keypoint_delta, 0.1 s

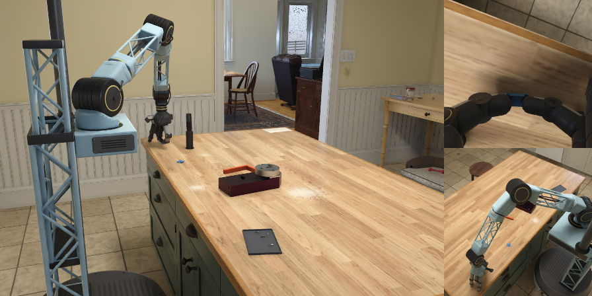R -325 576 2213, 1 100 0, -59 0 81, 12, tips 0 -20 158, 30 103 174, 0 15 160, -30 95 176. Camera 1362, 0 26 96, 100 0 0

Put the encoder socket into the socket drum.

R501496498493501511507501491t500504498i500505496m500494497r500500500
